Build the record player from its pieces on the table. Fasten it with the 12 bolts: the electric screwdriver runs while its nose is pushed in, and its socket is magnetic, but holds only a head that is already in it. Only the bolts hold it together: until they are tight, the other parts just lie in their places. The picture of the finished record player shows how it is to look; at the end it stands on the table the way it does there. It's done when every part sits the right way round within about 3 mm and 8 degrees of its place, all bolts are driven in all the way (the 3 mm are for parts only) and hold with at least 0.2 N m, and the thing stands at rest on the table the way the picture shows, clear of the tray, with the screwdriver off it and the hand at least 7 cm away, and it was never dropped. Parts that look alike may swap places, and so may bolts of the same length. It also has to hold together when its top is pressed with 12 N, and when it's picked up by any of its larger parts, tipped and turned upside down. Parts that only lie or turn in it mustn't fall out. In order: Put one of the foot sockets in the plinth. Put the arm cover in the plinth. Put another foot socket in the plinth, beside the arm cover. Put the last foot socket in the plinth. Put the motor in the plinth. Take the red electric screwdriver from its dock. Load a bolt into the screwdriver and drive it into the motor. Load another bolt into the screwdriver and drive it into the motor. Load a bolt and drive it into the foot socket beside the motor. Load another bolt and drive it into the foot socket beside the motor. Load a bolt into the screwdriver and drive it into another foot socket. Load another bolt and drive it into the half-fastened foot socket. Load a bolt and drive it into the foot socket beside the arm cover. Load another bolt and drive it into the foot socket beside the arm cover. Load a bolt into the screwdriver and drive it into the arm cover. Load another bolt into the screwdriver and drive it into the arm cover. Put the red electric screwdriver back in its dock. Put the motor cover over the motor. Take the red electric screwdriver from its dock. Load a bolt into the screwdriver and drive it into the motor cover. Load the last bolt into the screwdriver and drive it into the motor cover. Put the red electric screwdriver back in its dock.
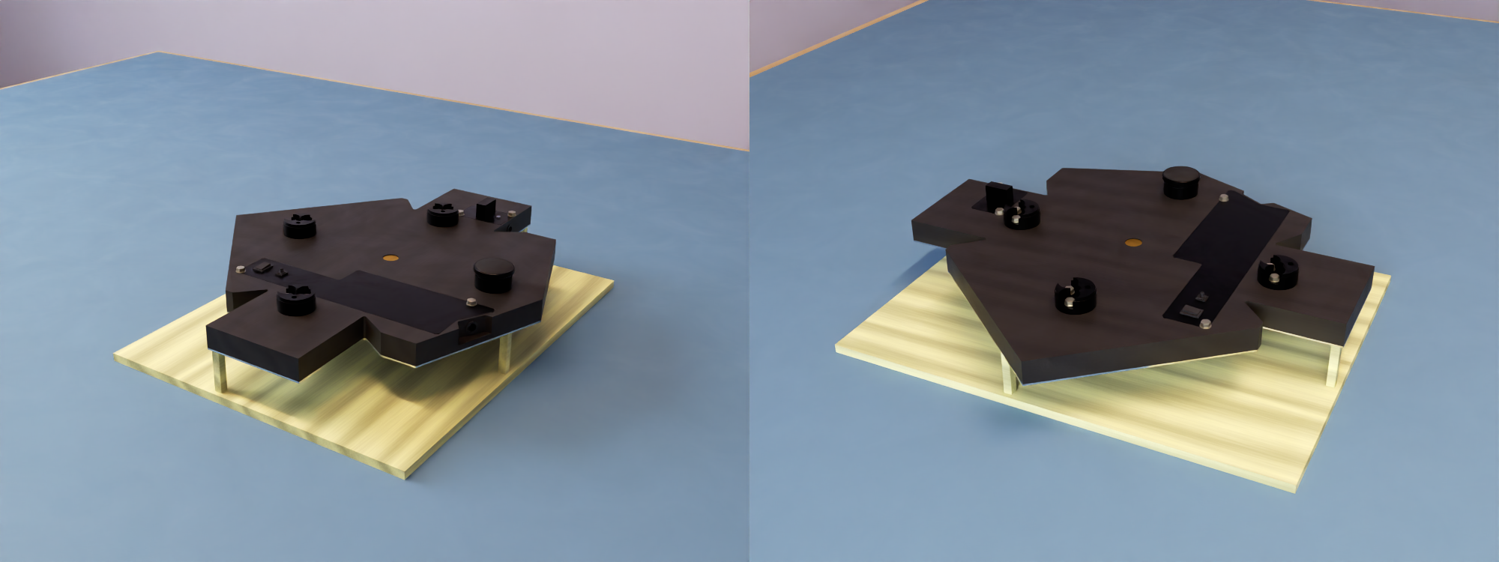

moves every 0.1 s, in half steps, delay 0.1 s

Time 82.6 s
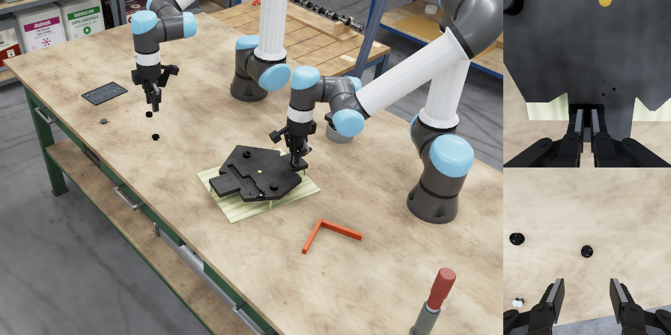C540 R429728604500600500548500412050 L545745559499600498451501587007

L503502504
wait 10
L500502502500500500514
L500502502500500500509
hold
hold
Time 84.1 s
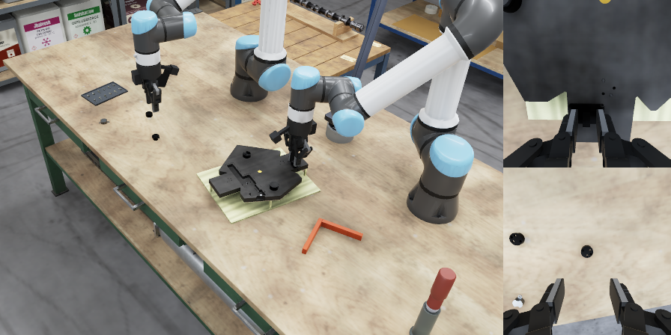C540 R429728604500600500548500412050 L545745559499600498451502587016

hold
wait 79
R500504500500494500500
R500512502500486500500
R500522502500472500500
R498530500500458500494
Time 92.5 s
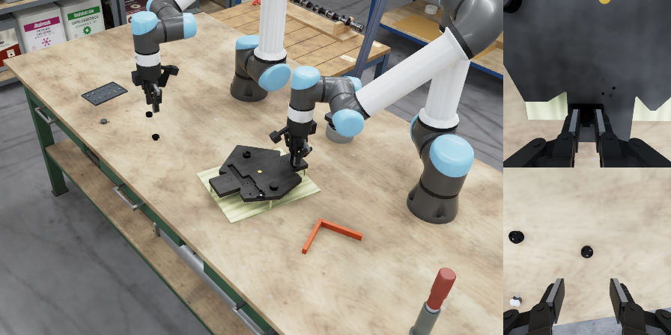C540 R429729604500600500552500415050 L545745559499600498451502587016

R500538500500446500500
R500546502500434500500
R500550500500430500500
R500552498500428500500
R498548498498434502500
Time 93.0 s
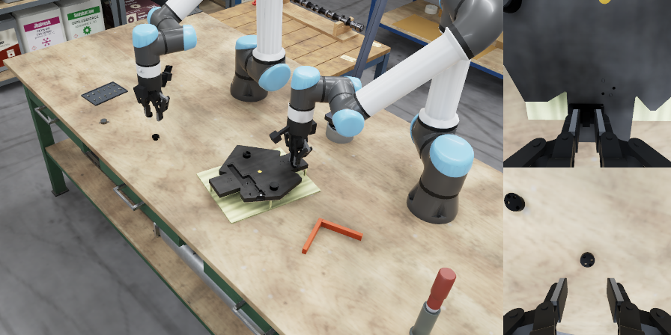C540 R429740604500600500588500453044 L545745559499600498451502587016

R500546500498442500500
R502542500500456500500
R502538500500468502494
R500532500500482502500
R500526500498494500500
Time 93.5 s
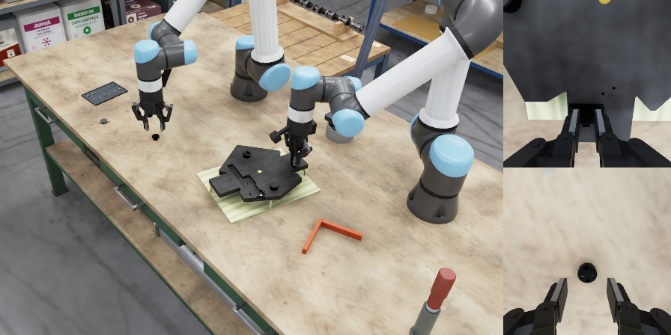C540 R429752604500600500600500500044 L545745559499600498451502587016

R500522500
R500516500500500500500
R500510500
R500506500
hold
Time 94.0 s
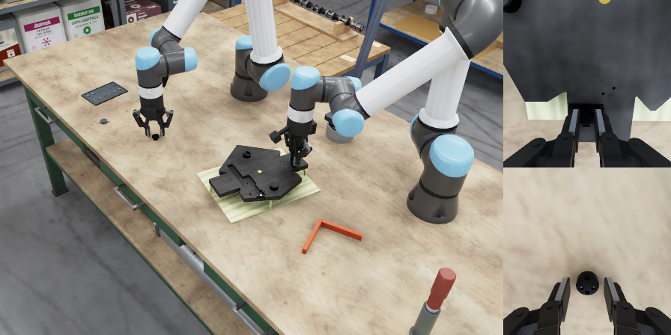C540 R428758604500600500600500503038 L545745559499600498451502587016

hold
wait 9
R500500500500500500462
hold
hold
hold
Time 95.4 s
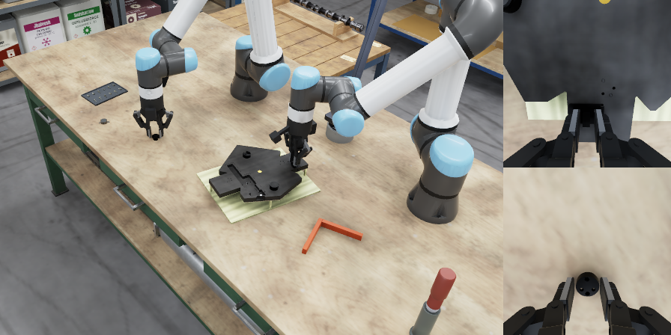C540 R429758604500600500600500503025 L545745559499600498451502587016

hold
hold
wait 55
R500498500 L500496500
R500492500 L500492500
R500480498 L498484500
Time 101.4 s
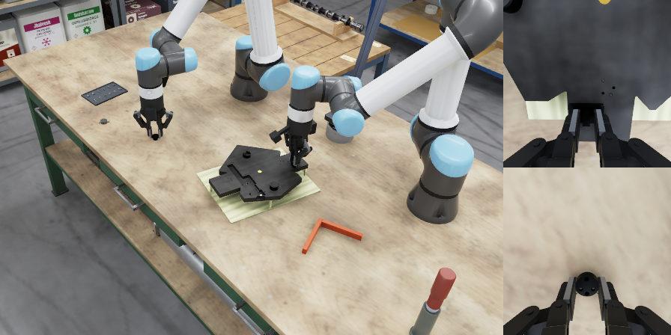C540 R429758604500600499600500503025 L545744559499600498451502587016

R502466498502502500500 L496474501498502500500
R507454496509504496500 L490460502496508503500
R515444493519506492500 L483448506491516508500
R526440486530512488500 L469440509486524511504
R537440480541518481500 L457436511481534514500
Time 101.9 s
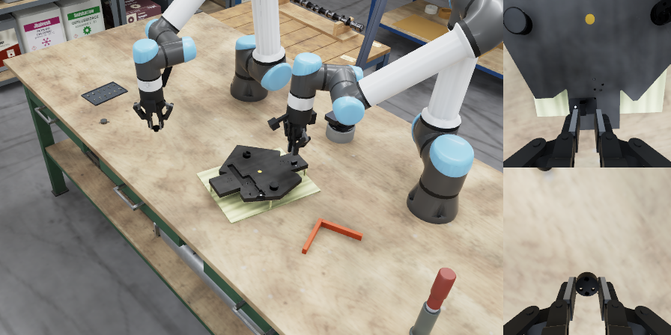C540 R431746603504600508600497499025 L542734560494600493459504591017

R548444476554522476500 L444432514475544519500
R559450471563524470500 L436432516472550522500
R563454470567528470500 L430434515468554525508
R563456468571530469500 L426432516467556527500
R563456468573530466500 L424432516467558527500
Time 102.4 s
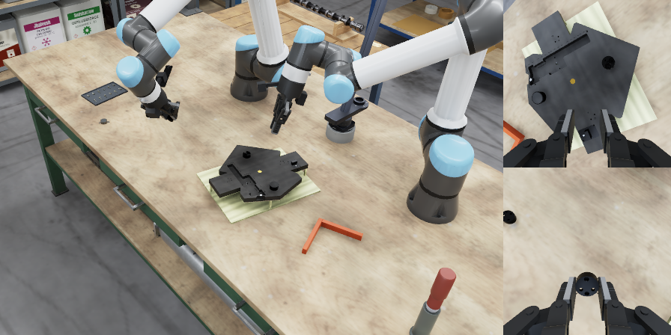C540 R445732596530580552594483471025 L525716564469592477499524597028

R564456466572530464500 L426432516467558527500
R562454465573530466500 L428434515469556527500
R562452463575530466500 L427436513469556527500
R561450461575532466500 L435446512472548524500
R563452458573532466500 L449456509478538521500
